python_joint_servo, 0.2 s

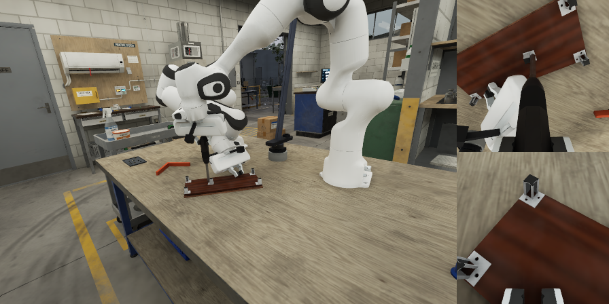R joints 160 -68 -119 151 20 -33 82, 322 26 791, 0 70 -72, 100 0 0, 14. L joints 8 15 33 122 7 51 -115, 461 -14 958, -23 -12 -97, 50 -86 -1, 28. Camera 923 667 1168, -62 -72 -30, -74 67 -7
right.servo_j([2.791, -1.183, -2.077, 2.643, 0.342, -0.575, 1.424])
right.gripper.move(0.014)
left.servo_j([0.131, 0.269, 0.576, 2.131, 0.131, 0.892, -2.004])
left.gripper.move(0.028)

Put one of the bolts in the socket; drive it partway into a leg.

right.servo_j([2.796, -1.189, -2.085, 2.638, 0.342, -0.576, 1.422])
left.servo_j([0.126, 0.257, 0.580, 2.134, 0.142, 0.894, -2.011])
left.gripper.move(0.000)
